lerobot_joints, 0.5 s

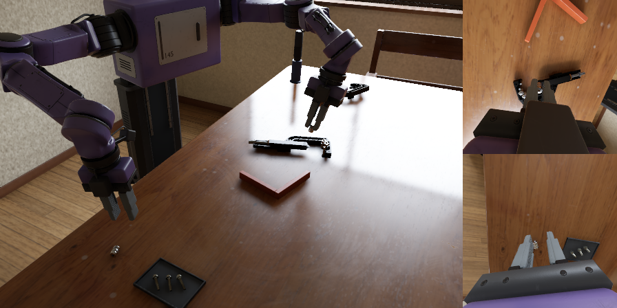R joints 114 73 57 82 -48 -91 85, 522 -487 78, 7 12 -99, 80 59 12, 30. L joints 96 14 79 54 -33 -101 -4, 605 53 110, -14 -23 -96, -94 -26 20, 13. Torso joints 649. Camera 1121 -757 600, -61 59 -53, 70 71 -1
{"right_j1.pos": 113.6, "right_j2.pos": 73.0, "right_j3.pos": 57.1, "right_j4.pos": 81.6, "right_j5.pos": -48.3, "right_j6.pos": -91.5, "right_j7.pos": 85.4, "right_grip.pos": 31, "left_j1.pos": 95.9, "left_j2.pos": 14.4, "left_j3.pos": 79.4, "left_j4.pos": 54.5, "left_j5.pos": -32.9, "left_j6.pos": -101.1, "left_j7.pos": -4.2, "left_grip.pos": 13, "t1.pos": 649.1}

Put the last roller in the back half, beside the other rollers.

{"right_j1.pos": 108.3, "right_j2.pos": 67.2, "right_j3.pos": 54.6, "right_j4.pos": 73.8, "right_j5.pos": -51.7, "right_j6.pos": -88.8, "right_j7.pos": 84.2, "right_grip.pos": 31, "left_j1.pos": 96.2, "left_j2.pos": 13.5, "left_j3.pos": 71.9, "left_j4.pos": 56.0, "left_j5.pos": -45.9, "left_j6.pos": -95.8, "left_j7.pos": -6.9, "left_grip.pos": 0, "t1.pos": 649.1}
